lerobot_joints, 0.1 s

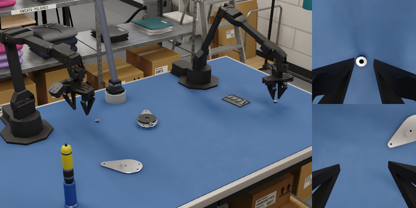R joints 18 -8 103 3 84 -87, 360 -360 204, 0 6 -100, 97 26 1, 66. L joints -20 21 99 0 60 -35, 458 614 32, 0 0 -100, -26 -97 0, 26. Camera 1790 -1032 1016, -73 52 -45, 58 82 1
{"right_j1.pos": 18.0, "right_j2.pos": -8.0, "right_j3.pos": 102.9, "right_j4.pos": 3.2, "right_j5.pos": 84.1, "right_j6.pos": -87.4, "right_grip.pos": 100, "left_j1.pos": -20.0, "left_j2.pos": 21.3, "left_j3.pos": 98.6, "left_j4.pos": 0.1, "left_j5.pos": 60.4, "left_j6.pos": -35.0, "left_grip.pos": 40}

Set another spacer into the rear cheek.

{"right_j1.pos": 18.0, "right_j2.pos": -8.0, "right_j3.pos": 102.9, "right_j4.pos": 3.2, "right_j5.pos": 84.1, "right_j6.pos": -87.4, "right_grip.pos": 100, "left_j1.pos": -20.1, "left_j2.pos": 21.5, "left_j3.pos": 98.7, "left_j4.pos": 0.1, "left_j5.pos": 59.9, "left_j6.pos": -35.2, "left_grip.pos": 39}
